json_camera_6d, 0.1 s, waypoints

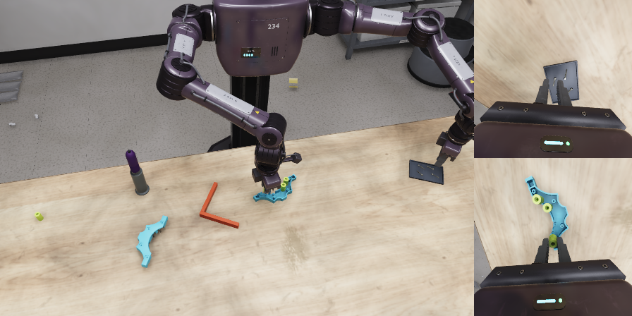R 94 93 1260, 2 53 85, 30 80 -52, 16. L 696 10 1338, -3 60 80, -53 67 -52, 16. Base. Camera 1108, 0 -62 -79
{"right": {"position": [0.094, 0.093, 1.260], "rotation": [0.955, -0.262, 0.140, 0.297, 0.804, -0.515], "gripper": 0.016}, "left": {"position": [0.696, 0.010, 1.338], "rotation": [0.849, 0.435, -0.299, -0.528, 0.669, -0.524], "gripper": 0.016}, "base": [0.000, 0.000, 0.000]}

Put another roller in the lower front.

{"right": {"position": [0.093, 0.106, 1.271], "rotation": [0.953, -0.288, 0.097, 0.300, 0.842, -0.448], "gripper": 0.000}, "left": {"position": [0.696, 0.010, 1.338], "rotation": [0.844, 0.443, -0.303, -0.536, 0.663, -0.523], "gripper": 0.016}, "base": [0.000, 0.000, 0.000]}
